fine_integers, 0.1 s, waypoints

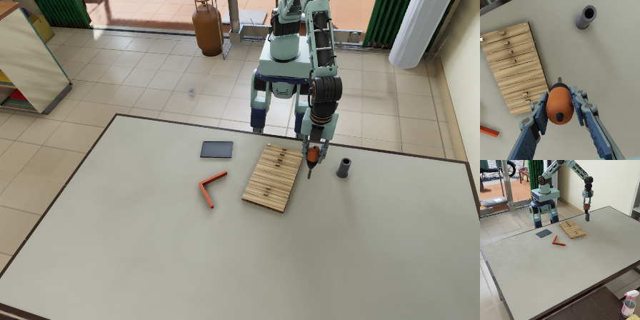R 585 179 251, 1 1 -100, 15 99 1, 37. Base. Camera 1201 130 1025, -57 -20 -80, -23 97 -8
58458,17887,25117,2420,31213,143,3671,0,0,0

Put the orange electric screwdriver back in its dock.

54680,21866,25250,2429,31196,151,2709,3,-1,-2
